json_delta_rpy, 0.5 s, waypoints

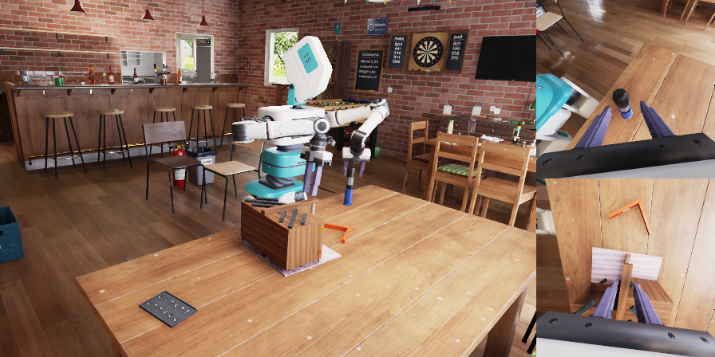R 469 -305 989, -1 -13 -99, 99 -11 0, 36. L 311 191 942, -37 44 -82, 77 64 0, 66. Base. Camera 1383 -1339 1457, -71 64 -30, 66 75 4

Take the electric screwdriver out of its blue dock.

{"right": {"position": {"x": 0.1, "y": 0.0, "z": 0.2}, "rotation": {"roll": -0.1, "pitch": 0.0, "yaw": 0.0}}, "left": {"position": {"x": -4.9, "y": 4.3, "z": -9.6}, "rotation": {"roll": 0.0, "pitch": 0.0, "yaw": -2.2}}, "base": {"forward": 0.1, "left": -0.1, "turn_left": 0.0}}
